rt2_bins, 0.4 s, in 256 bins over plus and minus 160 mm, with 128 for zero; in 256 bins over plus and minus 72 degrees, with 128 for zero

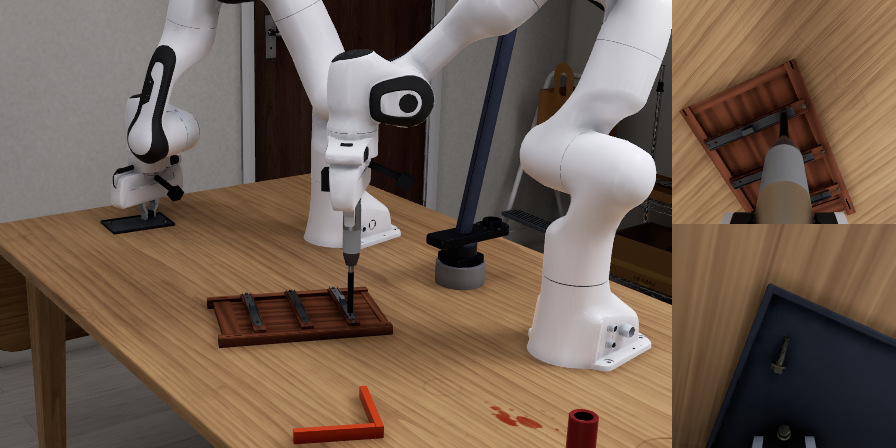R 359 -706 15, 0 0 -100, 95 32 0, 2. L 322 72 213, -1 1 -100, 71 71 0, 32. Camera 1359 1529 774, -54 -78 -31, -83 56 2

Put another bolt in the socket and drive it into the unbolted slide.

0 128 128 128 128 128 128 255 128 128 128 128 128 128 255
